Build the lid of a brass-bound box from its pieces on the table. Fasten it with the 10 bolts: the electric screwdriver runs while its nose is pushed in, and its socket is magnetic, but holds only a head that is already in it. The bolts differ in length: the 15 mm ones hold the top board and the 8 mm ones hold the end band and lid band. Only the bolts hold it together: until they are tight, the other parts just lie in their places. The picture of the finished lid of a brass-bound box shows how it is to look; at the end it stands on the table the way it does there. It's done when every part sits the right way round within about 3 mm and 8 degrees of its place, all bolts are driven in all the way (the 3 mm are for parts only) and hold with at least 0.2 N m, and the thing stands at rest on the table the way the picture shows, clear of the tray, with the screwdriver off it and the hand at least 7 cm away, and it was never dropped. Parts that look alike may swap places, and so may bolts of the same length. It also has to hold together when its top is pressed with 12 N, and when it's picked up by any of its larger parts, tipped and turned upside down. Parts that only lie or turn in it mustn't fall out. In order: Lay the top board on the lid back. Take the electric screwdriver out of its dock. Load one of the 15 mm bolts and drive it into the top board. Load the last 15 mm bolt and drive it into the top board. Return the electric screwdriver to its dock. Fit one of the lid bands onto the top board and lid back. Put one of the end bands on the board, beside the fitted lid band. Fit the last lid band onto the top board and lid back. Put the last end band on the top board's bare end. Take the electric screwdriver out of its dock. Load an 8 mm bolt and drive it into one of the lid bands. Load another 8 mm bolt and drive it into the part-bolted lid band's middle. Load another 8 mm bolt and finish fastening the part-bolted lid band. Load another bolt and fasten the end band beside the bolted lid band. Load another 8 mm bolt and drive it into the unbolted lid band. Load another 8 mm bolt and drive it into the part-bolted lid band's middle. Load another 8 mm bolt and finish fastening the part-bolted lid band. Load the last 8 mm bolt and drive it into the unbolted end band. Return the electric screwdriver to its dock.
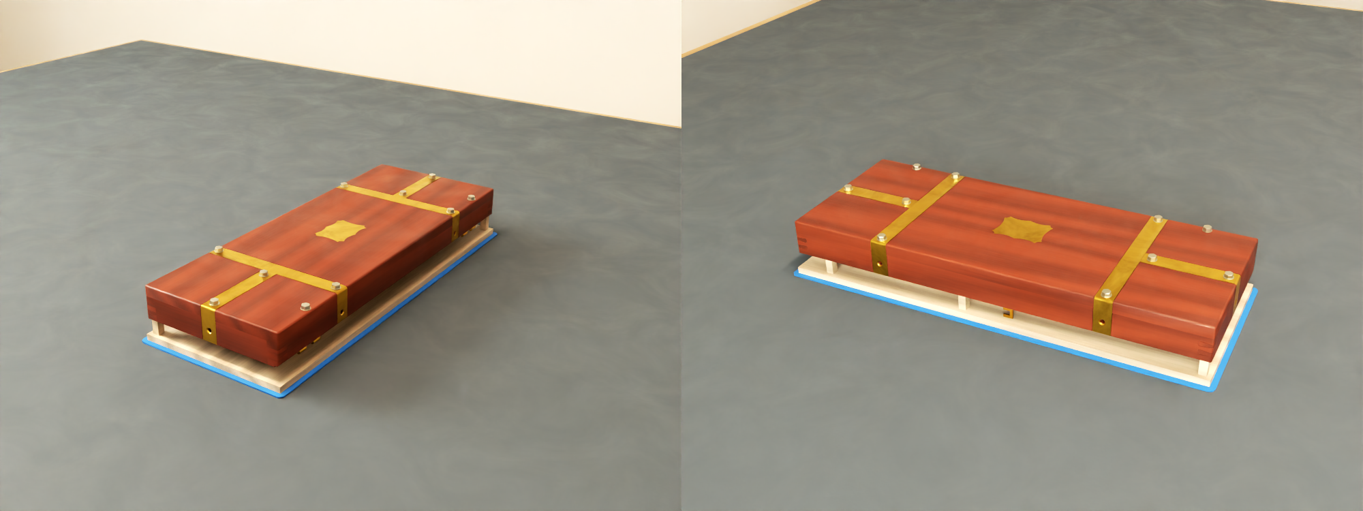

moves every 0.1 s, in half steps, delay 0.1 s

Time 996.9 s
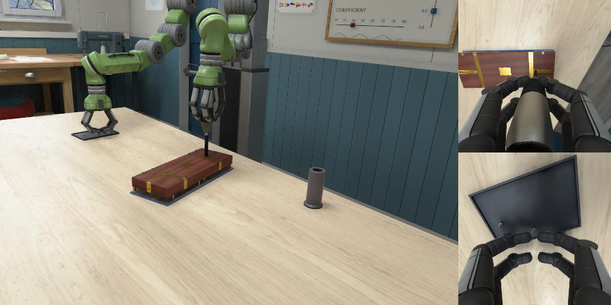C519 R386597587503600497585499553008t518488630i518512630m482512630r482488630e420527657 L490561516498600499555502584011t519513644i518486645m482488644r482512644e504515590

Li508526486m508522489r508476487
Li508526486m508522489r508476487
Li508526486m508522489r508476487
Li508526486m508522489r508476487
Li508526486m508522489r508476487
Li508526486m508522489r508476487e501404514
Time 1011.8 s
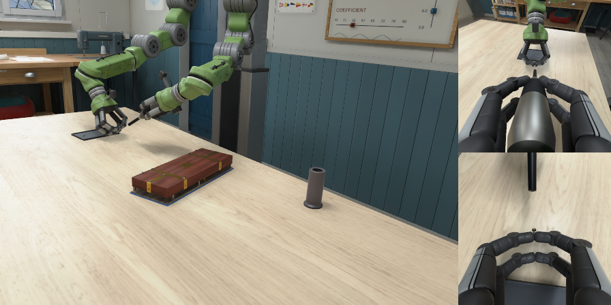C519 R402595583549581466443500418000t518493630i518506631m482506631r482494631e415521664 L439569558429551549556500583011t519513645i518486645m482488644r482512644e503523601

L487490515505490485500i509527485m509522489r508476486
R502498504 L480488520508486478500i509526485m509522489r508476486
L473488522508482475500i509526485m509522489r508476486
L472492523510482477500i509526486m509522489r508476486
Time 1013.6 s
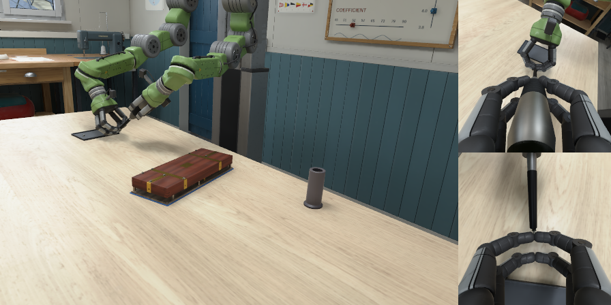C519 R402595583549581466443500418000t518493630i518506631m482506631r482494631e415521664 L428570567435563543539480590011t519513645i518486645m482488644r482512644e500523610

Li509526486m509522489r508476486
Li509526486m509522489r508476486
Li509526486m509522489r508476486
Li509526486m509522489r508476486
Li509526486m509522489r508476486
Li509526486m509522489r508476486
Li509526486m509522489r508476486
Li509526486m509522489r508476486
Li509526486m509522489r508476486
L500498503i509526486m509522489r508476486
L499500502i509526486m509522489r508476486
Li509526486m509522489r508476486
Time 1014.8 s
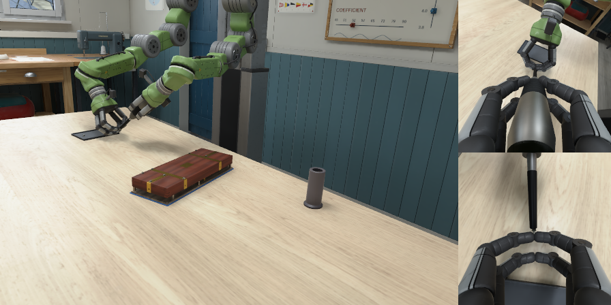C519 R402595583549581466443500418000t518493630i518506631m482506631r482494631e415521664 L428570567435563543539480590011t519513645i518486645m482488644r482512644e500523610

L500498503i509526486m509522489r508476486
Li509526486m509522489r508476486
L499498504501498498500i509526486m509522489r508476486
L499498504504494495500i509526486m509522489r508476486
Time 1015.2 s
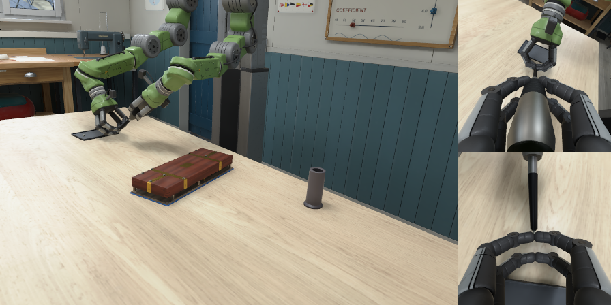C519 R402595583549581466443500418000t518493630i518506631m482506631r482494631e415521664 L427571566435563543539480590011t519513645i518486645m482488644r482512644e500523610

L502496504505492494500i509526486m509522489r508476486
Rt500501500 L502496504504496495500i509526486m509522489r508476486
L500498503500500500500i509526486m509522489r508476486
L500498503492510506500i509526486m509522489r508476486
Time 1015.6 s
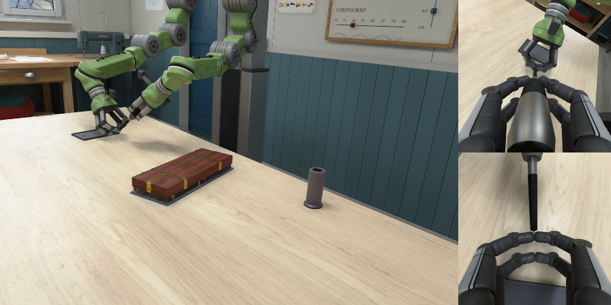C519 R402595583549581466443500418000t518493631i518506631m482506631r482494631e415521664 L427571567436564542535475590011t519513645i518486645m482488644r482512644e500523610

Rt500502499 L500498503484516510500t497483491i509526486m509522489r508476486
Ri500496498 L500496503484514510500i509526486m509522489r508476486
Li509526486m509522489r508476486
R502500504 L500496503504496498500i509526486m509522489r508476486
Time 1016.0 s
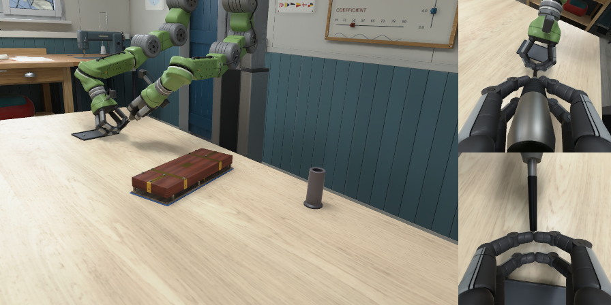C519 R402595583549581466443500418000t518493631i518506630m482506631r482494631e415521664 L427571567436564542544485589011t519513645i518486645m482488644r482512644e500523610

R502498504 L499498502511490494500i509526486m509522489r508476486
Ri500497499 L499498502508492494500i509526486m509522489r508476486
L500496503i509526486m509522489r508476486
Rt500502498 L502496504500498500500i509526486m509522489r508476486
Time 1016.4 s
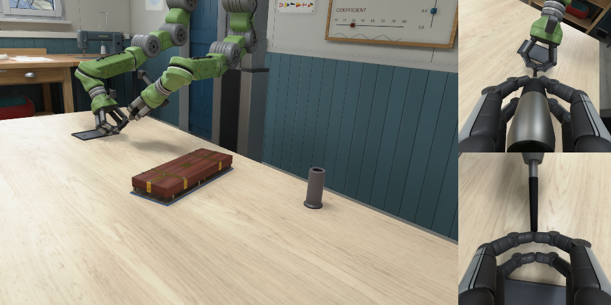C519 R402595583549581466443500418000t518493631i518505630m482506631r482494631e415521664 L427571567436564543539480590011t519513645i518486645m482488644r482512644e500523610

Li509526486m509522489r508476486
L504494501i509526486m509522489r508476486
L505490497i509526486m509522489r508476486
L508488497i509526486m509522489r508476486
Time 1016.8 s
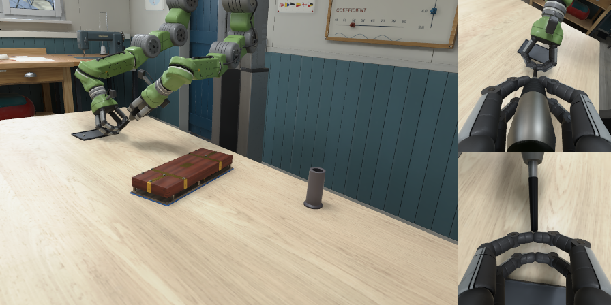C519 R402595583549581466443500418000t518493630i518505630m482506631r482494631e415521664 L427571567435564542538480590011t519513645i518486645m482488644r482512644e500523610

L511486494i509526486m509522489r508476486
R502500501t500502499 L514486493i509526486m509522489r508476486
L514484493i509526486m509522489r508476486
L511486496i509526486m509522489r508476486
